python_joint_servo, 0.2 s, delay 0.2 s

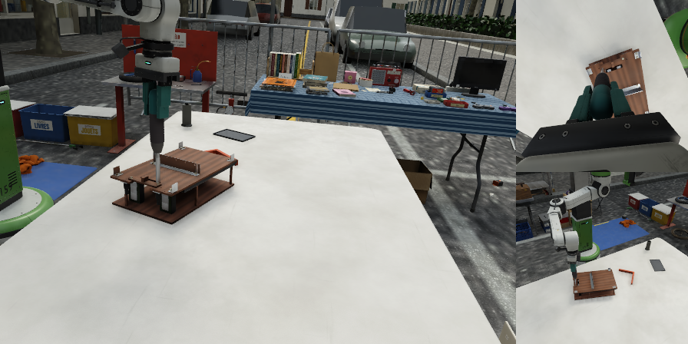R joints 85 83 -95 73 -98 84 108, 716 -410 1027, -2 -4 -100, -88 48 0, 32. Torso joints 547. Base. Camera 1051 -1332 1266, -9 93 -36, 99 13 7
arm.servo_j([1.490, 1.443, -1.659, 1.281, -1.714, 1.467, 1.883])
arm.gripper.move(0.032)
torso.move(0.547)
base.move(0.000, 0.000, 0.000)

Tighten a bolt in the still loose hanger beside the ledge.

arm.servo_j([1.492, 1.453, -1.653, 1.285, -1.707, 1.474, 1.884])
arm.gripper.move(0.000)
